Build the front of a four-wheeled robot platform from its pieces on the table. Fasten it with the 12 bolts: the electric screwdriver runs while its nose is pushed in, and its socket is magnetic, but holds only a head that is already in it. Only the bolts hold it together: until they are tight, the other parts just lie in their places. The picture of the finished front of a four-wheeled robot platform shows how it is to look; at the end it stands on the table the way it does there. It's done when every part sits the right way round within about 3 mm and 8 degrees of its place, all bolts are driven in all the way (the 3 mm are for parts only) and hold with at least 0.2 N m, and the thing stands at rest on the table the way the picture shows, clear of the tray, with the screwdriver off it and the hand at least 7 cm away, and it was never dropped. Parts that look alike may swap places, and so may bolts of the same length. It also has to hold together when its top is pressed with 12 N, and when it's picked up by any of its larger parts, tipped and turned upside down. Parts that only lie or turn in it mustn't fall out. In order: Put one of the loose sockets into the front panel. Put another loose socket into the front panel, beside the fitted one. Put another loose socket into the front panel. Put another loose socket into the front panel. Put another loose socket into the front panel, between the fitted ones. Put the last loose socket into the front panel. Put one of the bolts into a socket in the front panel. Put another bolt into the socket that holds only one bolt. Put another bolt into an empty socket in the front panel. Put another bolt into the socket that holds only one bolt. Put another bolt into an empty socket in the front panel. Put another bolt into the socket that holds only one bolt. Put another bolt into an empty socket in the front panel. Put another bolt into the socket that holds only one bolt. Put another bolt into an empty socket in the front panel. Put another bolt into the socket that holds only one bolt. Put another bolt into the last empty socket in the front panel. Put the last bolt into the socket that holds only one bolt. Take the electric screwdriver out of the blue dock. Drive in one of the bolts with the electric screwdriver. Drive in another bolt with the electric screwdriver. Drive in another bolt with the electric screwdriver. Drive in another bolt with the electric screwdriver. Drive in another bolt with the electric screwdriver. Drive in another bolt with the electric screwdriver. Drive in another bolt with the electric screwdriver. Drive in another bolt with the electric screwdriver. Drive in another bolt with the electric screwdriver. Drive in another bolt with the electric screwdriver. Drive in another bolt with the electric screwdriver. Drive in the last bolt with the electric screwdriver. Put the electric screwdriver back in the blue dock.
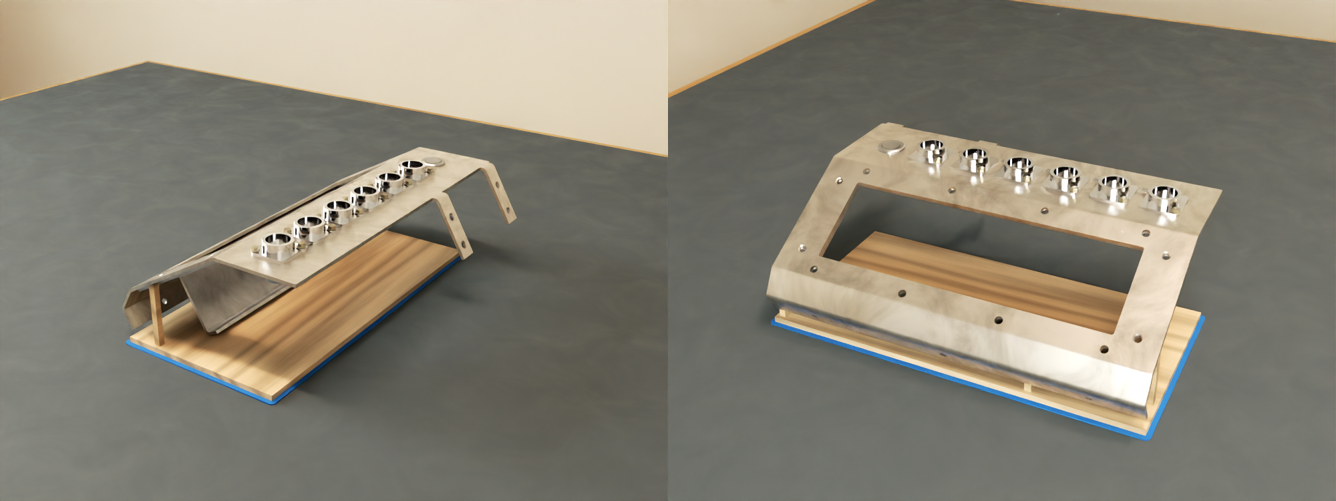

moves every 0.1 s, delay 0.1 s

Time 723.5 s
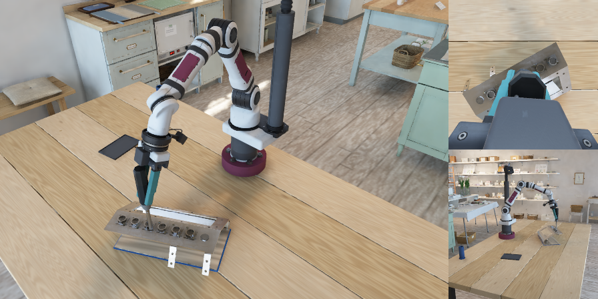C537 R446657410474594476433501574028

hold
hold
hold
hold
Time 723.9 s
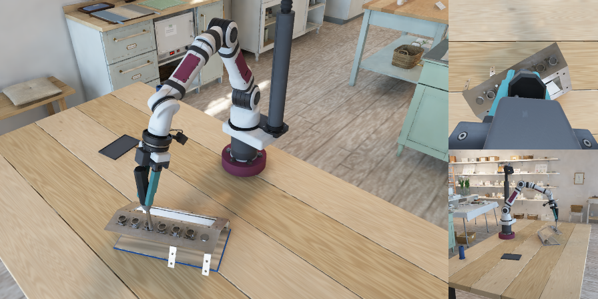C537 R446658410474594476433500574028

R500504501
hold
hold
hold
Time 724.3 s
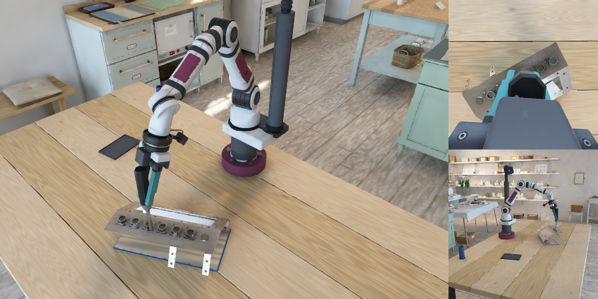C537 R446658410474594476433500574028

R499504500
hold
hold
R500504500
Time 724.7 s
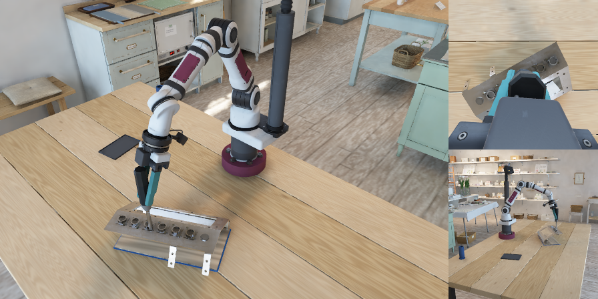C537 R446658410474594476433501574028

hold
hold
hold
hold
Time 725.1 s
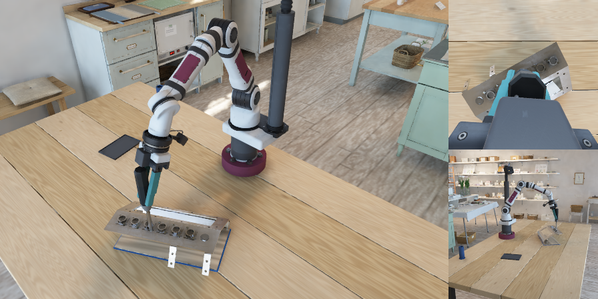C537 R446658410474594476433500574028

R500504501
hold
R500504500
hold
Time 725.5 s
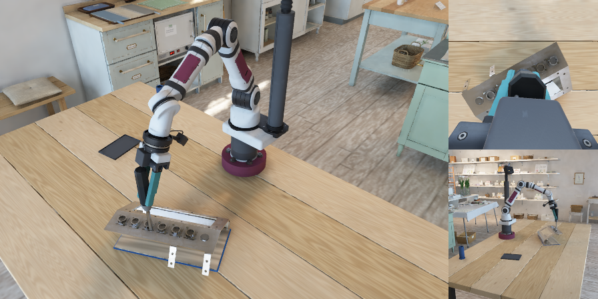C537 R446658410474594476433500574028

hold
hold
R500504500
hold
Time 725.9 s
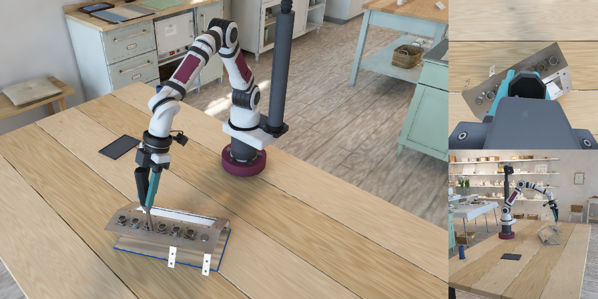C537 R446658410474594476433500574028

hold
hold
R499504501
hold
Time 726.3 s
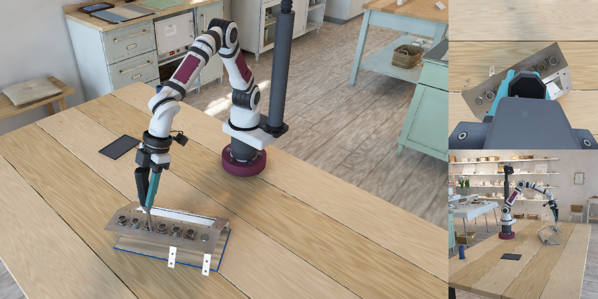C537 R446659410474594477433500574028

hold
hold
hold
R500503500
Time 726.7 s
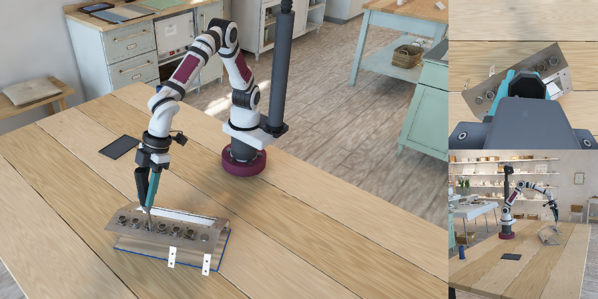C537 R446659410474594476433501574028

hold
hold
hold
hold
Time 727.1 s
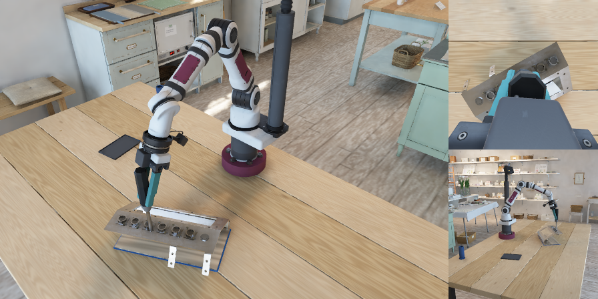C537 R446659410474594476433500574028

hold
hold
hold
hold
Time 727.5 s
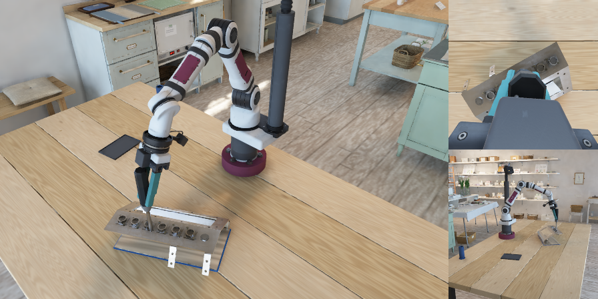C537 R446659410474594476433500574028

hold
hold
hold
hold
